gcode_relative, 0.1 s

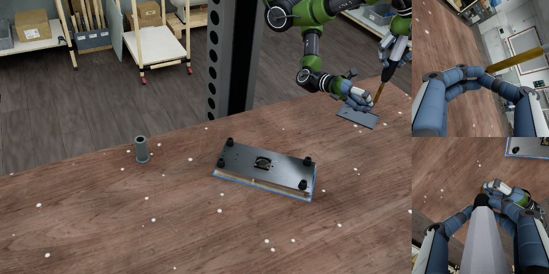R 643 -51 1133, 2 -5 -100, -72 -69 2, 19, tips 0 -17 145, 12 21 146, -12 18 146. L 645 -66 975, 93 30 -20, 33 -45 83, 0, tips 0 4 129, 12 -3 131, -12 -4 131. Base. Camera 1071 -1044 1683, -59 44 -68, 59 81 2

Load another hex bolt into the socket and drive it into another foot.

T1 G91 G1 X-0.4 Y-0.1 Z3.6 A0.0 B0.0 C0.0 S3.8
